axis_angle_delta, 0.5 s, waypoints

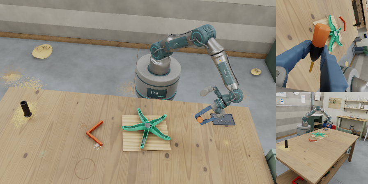R 530 224 165, 14 -72 -68, -62 -59 51, 31. Base. Camera 1503 -129 1283, -71 -1 -70, -6 100 6

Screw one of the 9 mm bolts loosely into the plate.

position: 0.4 -11.0 3.8; rotation: -0.44 -0.76 -0.48 19.8; gripper: 2.2
base: 0.0 0.0 0.0
